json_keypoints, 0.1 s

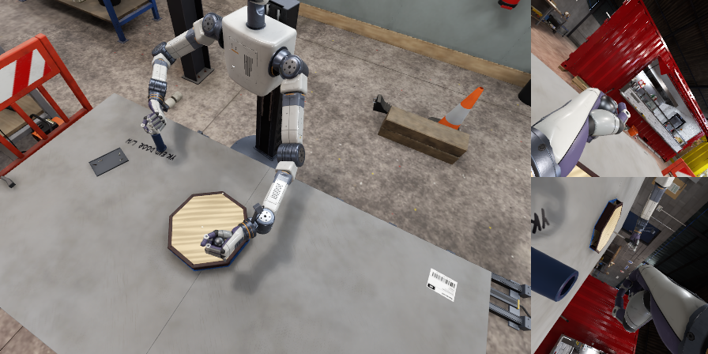R 608 -108 191, 98 11 -19, -11 99 0, 0, tips 18 39 106, 19 51 108, 7 45 63, -10 43 56, -22 42 51. L 782 419 236, 59 -80 6, -79 -60 -14, 0, tips 36 -65 102, 20 -35 72, 6 -34 71, -9 -29 67, -21 -28 67. Base. Camera 889 725 1048, -44 -32 -84, -65 76 5
{"right": {"points": [491.0, -121.1, 213.0, 609.3, -117.7, 190.6, 607.0, -97.8, 190.6], "thumb": [17.7, 38.7, 105.7], "index": [19.2, 51.2, 107.7], "middle": [6.9, 45.2, 63.0], "ring": [-10.4, 42.6, 55.6], "little": [-21.9, 41.9, 50.8]}, "left": {"points": [710.2, 515.6, 229.3, 773.7, 413.4, 235.0, 789.5, 425.3, 237.9], "thumb": [36.3, -65.4, 101.6], "index": [19.5, -35.2, 71.7], "middle": [5.6, -33.7, 71.4], "ring": [-8.8, -28.9, 67.3], "little": [-21.1, -27.9, 66.7]}, "base": [0.0, 0.0, 0.000]}

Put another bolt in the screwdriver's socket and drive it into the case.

{"right": {"points": [490.6, -121.4, 213.2, 608.9, -118.2, 190.8, 606.6, -98.0, 190.8], "thumb": [17.8, 43.0, 103.1], "index": [20.3, 47.4, 105.8], "middle": [6.9, 45.3, 63.0], "ring": [-10.6, 42.5, 55.9], "little": [-21.4, 41.7, 51.3]}, "left": {"points": [709.1, 515.5, 228.0, 772.6, 413.3, 232.9, 788.4, 425.2, 235.8], "thumb": [34.4, -70.4, 98.8], "index": [21.4, -43.2, 54.6], "middle": [5.5, -44.7, 55.4], "ring": [-9.9, -41.9, 55.2], "little": [-22.9, -40.8, 46.6]}, "base": [-0.1, 0.0, 0.000]}
